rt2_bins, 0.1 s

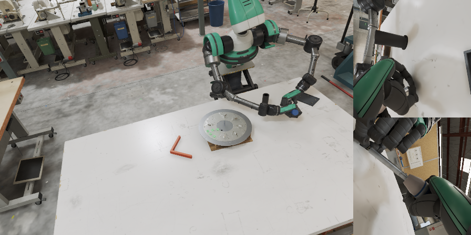R 703 83 46, 61 53 -59, -17 81 56, 0, tips 35 64 103, 20 37 69, 5 36 69, -9 32 64, -22 30 62. L 568 99 0, 47 -24 -85, 46 89 0, 0, tips 18 -39 106, 19 -52 108, 7 -45 62, -10 -43 56, -22 -42 51. Base. Camera 1562 -770 1064, -75 12 -66, 26 96 -13

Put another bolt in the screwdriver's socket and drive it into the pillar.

0 128 129 127 128 128 128 255 128 128 128 128 128 128 128 128 128 128 128 128 128 128 128 128 128 128 128 128 128 255 128 128 128 128 128 128 128 128 128 128 128 128 128 128 128 128 128 128
